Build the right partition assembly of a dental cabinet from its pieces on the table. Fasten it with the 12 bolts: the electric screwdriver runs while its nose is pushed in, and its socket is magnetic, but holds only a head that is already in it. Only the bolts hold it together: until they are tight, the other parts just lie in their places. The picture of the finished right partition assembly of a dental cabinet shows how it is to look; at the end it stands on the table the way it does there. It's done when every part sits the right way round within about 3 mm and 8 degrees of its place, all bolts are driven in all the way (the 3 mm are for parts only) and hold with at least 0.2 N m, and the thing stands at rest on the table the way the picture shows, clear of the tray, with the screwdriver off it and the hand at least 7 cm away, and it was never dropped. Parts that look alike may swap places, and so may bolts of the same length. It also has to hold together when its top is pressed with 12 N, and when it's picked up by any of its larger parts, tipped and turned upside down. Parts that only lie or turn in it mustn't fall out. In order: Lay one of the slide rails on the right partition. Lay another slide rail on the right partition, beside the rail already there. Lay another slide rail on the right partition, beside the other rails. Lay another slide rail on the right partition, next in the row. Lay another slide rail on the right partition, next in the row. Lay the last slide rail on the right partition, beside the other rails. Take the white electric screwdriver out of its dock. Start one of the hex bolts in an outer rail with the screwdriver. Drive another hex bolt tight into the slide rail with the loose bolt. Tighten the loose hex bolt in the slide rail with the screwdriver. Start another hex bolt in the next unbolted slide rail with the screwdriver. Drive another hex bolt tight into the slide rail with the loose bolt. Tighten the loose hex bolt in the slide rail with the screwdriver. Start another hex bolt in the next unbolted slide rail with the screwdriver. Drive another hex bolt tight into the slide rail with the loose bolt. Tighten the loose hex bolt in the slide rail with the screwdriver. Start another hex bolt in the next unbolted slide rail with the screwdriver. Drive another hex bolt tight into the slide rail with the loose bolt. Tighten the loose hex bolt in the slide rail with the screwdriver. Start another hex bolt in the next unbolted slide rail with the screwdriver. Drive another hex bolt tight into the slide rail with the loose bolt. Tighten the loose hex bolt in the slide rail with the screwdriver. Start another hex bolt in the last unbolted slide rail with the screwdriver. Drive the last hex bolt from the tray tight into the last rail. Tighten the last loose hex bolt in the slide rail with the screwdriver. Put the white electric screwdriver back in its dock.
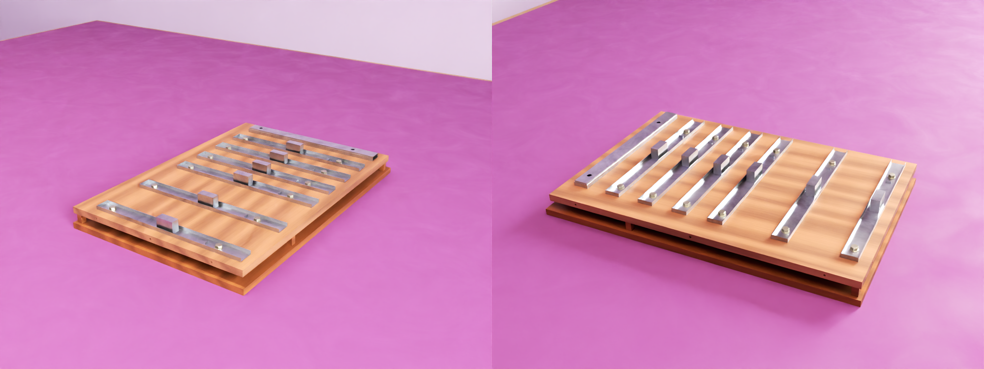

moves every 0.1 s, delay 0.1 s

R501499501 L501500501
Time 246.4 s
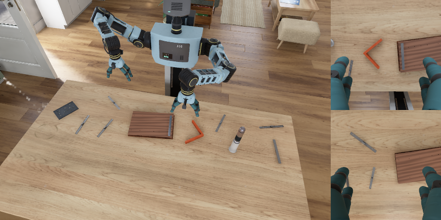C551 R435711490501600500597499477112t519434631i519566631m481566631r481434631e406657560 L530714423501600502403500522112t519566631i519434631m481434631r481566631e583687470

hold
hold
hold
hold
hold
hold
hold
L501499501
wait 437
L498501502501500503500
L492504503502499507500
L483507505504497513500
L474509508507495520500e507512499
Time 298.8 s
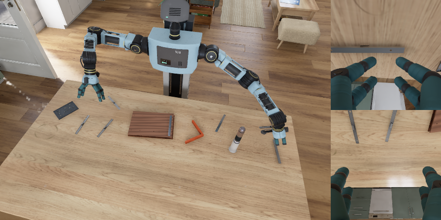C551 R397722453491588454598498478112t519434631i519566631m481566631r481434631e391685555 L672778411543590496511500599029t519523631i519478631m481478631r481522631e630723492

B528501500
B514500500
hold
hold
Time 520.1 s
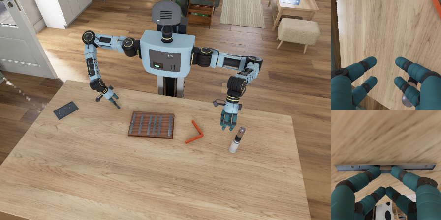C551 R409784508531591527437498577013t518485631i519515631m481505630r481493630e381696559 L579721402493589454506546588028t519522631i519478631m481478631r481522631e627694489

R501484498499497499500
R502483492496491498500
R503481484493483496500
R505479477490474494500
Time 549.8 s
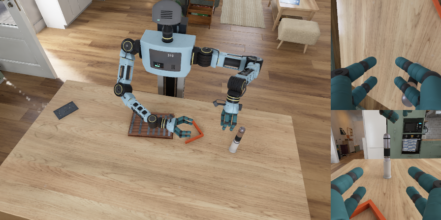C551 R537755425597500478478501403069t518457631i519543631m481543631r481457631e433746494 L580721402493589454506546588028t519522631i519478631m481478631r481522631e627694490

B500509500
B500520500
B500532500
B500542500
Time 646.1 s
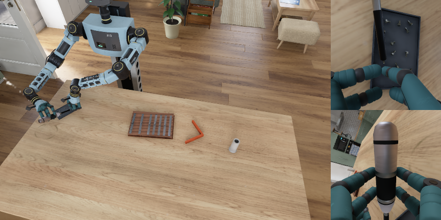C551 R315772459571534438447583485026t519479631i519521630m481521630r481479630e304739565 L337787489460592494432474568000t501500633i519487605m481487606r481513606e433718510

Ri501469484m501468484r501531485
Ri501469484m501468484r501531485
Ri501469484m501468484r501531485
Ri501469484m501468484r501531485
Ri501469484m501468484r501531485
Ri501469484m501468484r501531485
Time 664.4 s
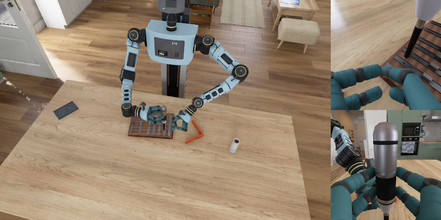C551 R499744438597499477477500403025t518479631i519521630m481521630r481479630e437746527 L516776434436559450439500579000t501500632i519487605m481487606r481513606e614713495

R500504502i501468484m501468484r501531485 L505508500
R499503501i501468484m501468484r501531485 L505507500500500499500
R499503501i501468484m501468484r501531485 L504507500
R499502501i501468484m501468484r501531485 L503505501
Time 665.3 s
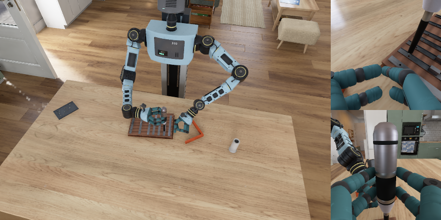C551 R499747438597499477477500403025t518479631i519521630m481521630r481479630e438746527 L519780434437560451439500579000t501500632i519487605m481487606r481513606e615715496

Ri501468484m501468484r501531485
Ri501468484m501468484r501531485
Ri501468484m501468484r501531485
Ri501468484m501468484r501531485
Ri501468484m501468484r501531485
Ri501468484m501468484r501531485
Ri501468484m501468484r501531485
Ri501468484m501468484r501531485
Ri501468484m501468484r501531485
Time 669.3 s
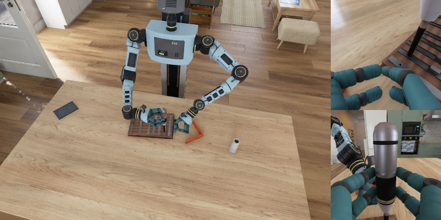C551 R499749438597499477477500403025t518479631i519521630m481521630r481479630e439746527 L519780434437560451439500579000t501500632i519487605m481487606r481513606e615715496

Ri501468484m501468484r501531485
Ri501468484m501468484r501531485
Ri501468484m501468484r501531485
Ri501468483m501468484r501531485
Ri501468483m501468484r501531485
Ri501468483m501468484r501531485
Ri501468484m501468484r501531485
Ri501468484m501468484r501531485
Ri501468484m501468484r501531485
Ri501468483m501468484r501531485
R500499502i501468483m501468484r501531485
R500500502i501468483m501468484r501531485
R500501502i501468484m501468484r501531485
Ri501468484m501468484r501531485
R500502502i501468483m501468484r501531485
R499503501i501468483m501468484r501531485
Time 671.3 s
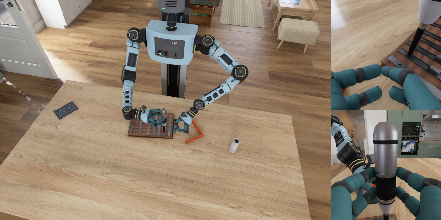C551 R499750438597499477477500403025t518479631i519521630m481521630r481479630e439746526 L519780434437560451439500579000t501500632i519487605m481487606r481513606e615715496

Ri501468483m501468484r501531485
Ri501468483m501468484r501531485
Ri501468484m501468484r501531485
Ri501468484m501468484r501531485
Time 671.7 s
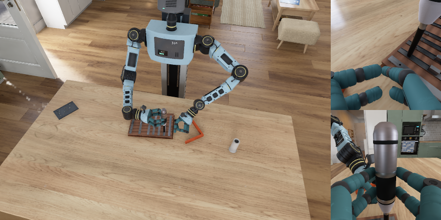C551 R499750438597499477477500403025t519479631i519521630m481521630r481479630e439746526 L519780434437560451439500579000t501500632i519487605m481487606r481513606e614715496

Ri501468483m501468484r502531485
Ri501468483m501468484r502531485
Ri501468483m501468484r502531485
Ri501468483m501468484r502531485
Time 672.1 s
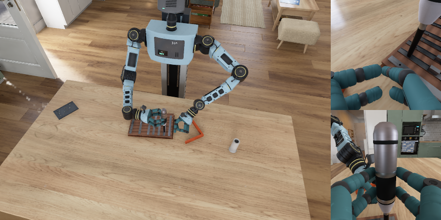C551 R499750438597499477477500403025t519479631i519521630m481521630r481479630e439746526 L519780434437560451439500579000t501500632i519487605m481487606r481513606e614715496

Ri501468483m502468484r502531485
Ri501468483m502468484r502531485
Ri502468483m502468484r502531485
Ri502468483m502468484r502531485
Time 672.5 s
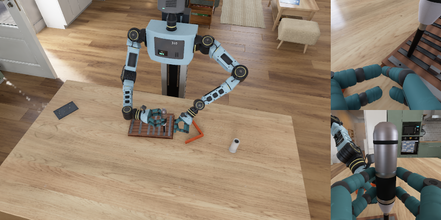C551 R499750438597499477477500403025t519479631i519521630m481521630r481479630e439746526 L519780434437560451439500579000t501500632i519487605m481487606r481513606e615715496

R500500502i502468483m502468484r502531485
R500499502i502468483m502468484r502531485
R499497502i502468483m502468484r502531485
Ri502468484m502468484r502531485
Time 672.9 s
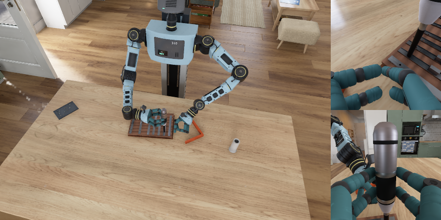C551 R499750438597499477477500403025t518479631i519521630m481521630r481479630e439746527 L519780434437560451439500579000t501500632i519487605m481487606r481513606e615715496

Ri502468484m502468484r502531485
Ri502468484m502468484r502531485
Ri502468484m502468484r502531485
Ri502468484m502468484r502531485
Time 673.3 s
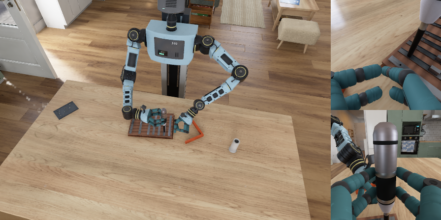C551 R499750438597499477477500403025t518479631i519521630m481521630r481479630e439746527 L519780434437560451439500579000t501500632i519487605m481487606r481513606e615715496

Ri502468484m502468484r502531485
R500499501i502468484m502468484r502531485
Ri502468484m502468484r502531485
Ri502468484m502468484r502531485
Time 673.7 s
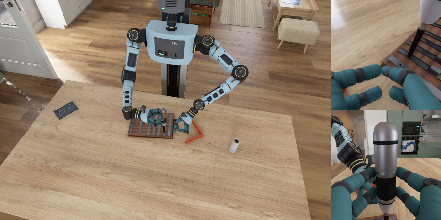C551 R499750438597499477477500403025t518479631i519521630m481521630r481479630e439746527 L519780434437560451439500579000t501500632i519487605m481487606r481513606e615715496

Ri502468483m502468484r502531485
Ri502468483m502468484r502531485
Ri502468484m502468484r502531485
Ri502468484m502468484r502531485
Ri502468484m502468484r502531485
Ri502468483m502468484r502531485
R499501502i502468483m502468484r502531485
R499502502i502468484m502468484r502531485
R500503502i502468484m502468484r502531485
R500503501i502468484m502468484r502531486
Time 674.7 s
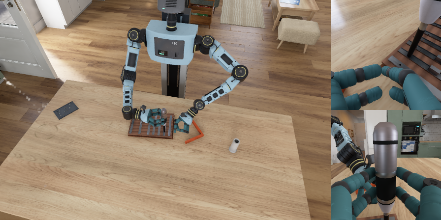C551 R499750438597499477477500403025t518479631i519521630m481521630r481479630e439746527 L519780434437560451439500579000t501500632i519487605m481487606r481513606e615715496

R500503501i502468484m502468484r502531486
R499503501i502468484m502468484r502531486
Ri502468484m502468484r502531485
Ri502468484m502468484r502531485
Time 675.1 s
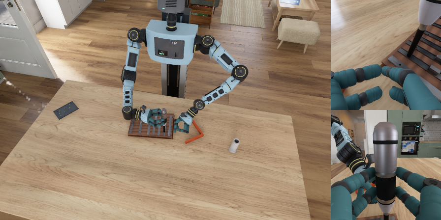C551 R499750438597499477477500403025t518479631i519521630m481521630r481479630e439746526 L519780434437560451439500579000t501500632i519487605m481487606r481513606e615715496

R500503501i502468484m502468484r502531485
Ri502468484m502468484r502531485
R500503501i502468484m502468484r502531485
Ri502468484m502468484r502531485
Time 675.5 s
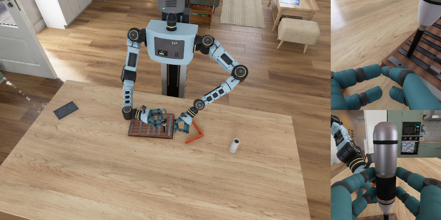C551 R499751438597499477477500403025t519479631i519521630m481521630r481479630e440746526 L519780434437560451439500579000t501500632i519487605m481487606r481513606e614715496

Ri502468484m502468484r502531485
R499503501i502468484m502468484r502531485
Ri502468484m502468484r502531485
Ri502468484m502468484r502531485
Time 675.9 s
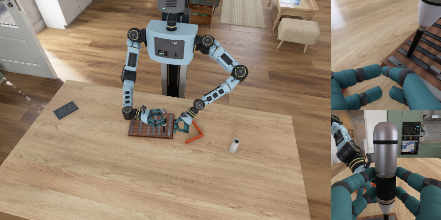C551 R499751438597499477477500403025t519479631i519521630m481521630r481479630e440746526 L519780434437560451439500579000t501500632i519487605m481487606r481513606e614715496

R500503502i502468484m502468484r502531485
Ri502468484m502468484r502531485
Ri502468484m502468484r502531485
Ri502468484m502468484r502531485
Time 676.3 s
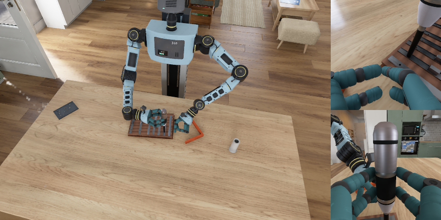C551 R499751438597499477477500403025t519479631i519521630m481521630r481479630e440746526 L519780434437560451439500579000t501500632i519487605m481487606r481513606e614715496

R500503501i502468484m502468484r502531485
Ri502468484m502468484r502531485
Ri502468483m502468483r502530485
R499503501i502466482m502466482r502529486
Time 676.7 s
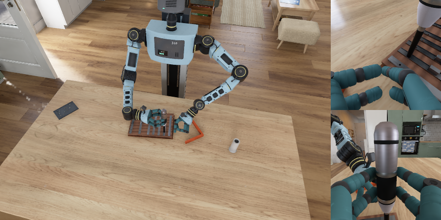C551 R499751438597499478478500402026t519480630i519522631m481522631r481480630e440746526 L519780434437560451439500579000t501500632i519487605m481487606r481513606e614715496

Ri502467483m502467483r502530486
Ri502467483m502467483r502530486
Ri502468483m502467483r502530485
R500503501i502468483m502468483r502530485
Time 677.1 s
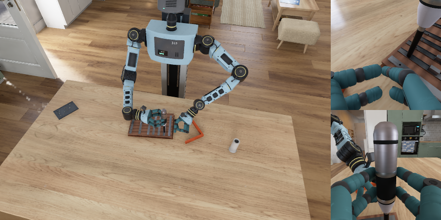C551 R499751438597499477477500403026t519479631i519521630m481521630r481479630e440746526 L519780434437560451439500579000t501500632i519487605m481487606r481513606e614715496

Ri502468483m502468483r502530485
Ri502468483m502468483r502530485
Ri502468483m502468483r502530485
Ri502468483m502468483r502530485
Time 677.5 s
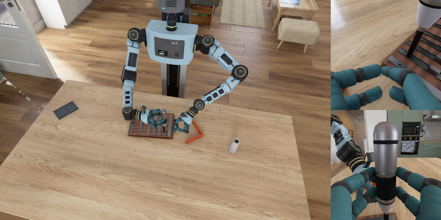C551 R499751438597499477477500403026t519479631i519521630m481521630r481479630e440746526 L519780434437560451439500579000t501500632i519487605m481487606r481513606e614715496

Ri502468483m502468483r502530485
Ri502468483m502468483r502530485e528506501
Ri502468483m502468483r502530485
Ri502468483m502468484r502531485
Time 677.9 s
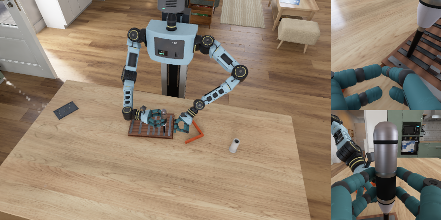C551 R499751438597499478478499403026t519479631i519521630m481521630r481479630e442747526 L519780434437560451439500579000t501500632i519487605m481487606r481513606e614715496

Ri502468483m502468484r502531485 L500500501
Ri502468483m502468484r502531485
Ri502468483m502468484r502531485
R499501501i502468483m502468484r502531485
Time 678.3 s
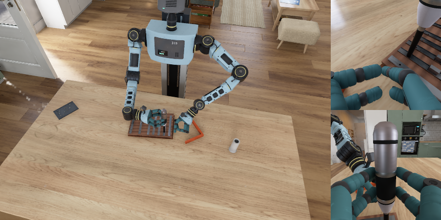C551 R499751438597499477477500403026t519479631i519521630m481521630r481479630e447748527 L519780434437560451439500579000t501500632i519487605m481487606r481513606e614715496

R499499503500500500500i502468483m502468484r502531485
R499498506497500500500i502468483m502468484r502531485
R498498511493500499500i502468483m502468484r502531485
R497499516488500498500i502468483m502468484r502531485
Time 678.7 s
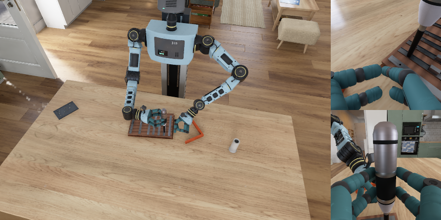C551 R499751438597498477477499403026t519479631i519521630m481521630r481479630e447748527 L519781434437560451439500579000t501500632i519487605m481487606r481513606e614715496

R497501520485500498500i502468483m502468484r502531485
R496503522483500498500i502468484m502468484r502531486
R496505522483500497500i502468483m502468484r502531485
R496506522482500497500i502468483m502468484r502531485
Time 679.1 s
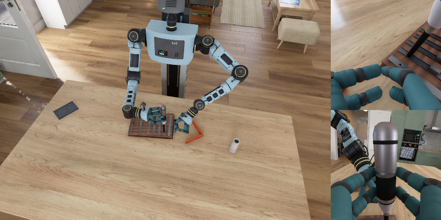C551 R498751444597493478477485404026t518479631i519521630m481521630r481479630e447752532 L519781434437560451439500579000t501500632i519487605m481487606r481513606e615715496

R496506522483500497500i502468483m502468484r502531485
R497505520485500498500i502468483m502468484r502531485
R497503517488500498500i502468483m502468484r502531485
R498497512492499499500i502469484m502468484r502531485
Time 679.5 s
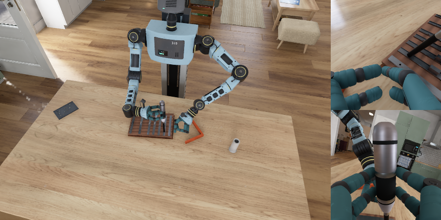C551 R497753451597486480476467409026t518479631i519520630m481521630r481479630e448756538 L519780434437560451439500579000t501500632i519487605m481487606r481513606e615715496

R499490509i502469484m502468484r502531485
R499483507i502469484m502468484r502531485
R500482507i502469484m502468484r502531485
R500486505i502469484m502468484r502531485
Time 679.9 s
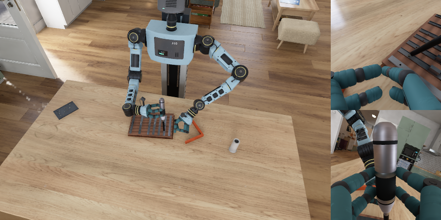C551 R496751454597484481476461411026t518479631i519520630m481521630r481479630e448757540 L519781434437560451439500579000t501500632i519487605m481487606r481513606e615715496

Ri502469484m502468484r502531485
Ri502469484m502468484r502531485
Ri502469484m502468484r502531485
Ri502469484m502468484r502531485
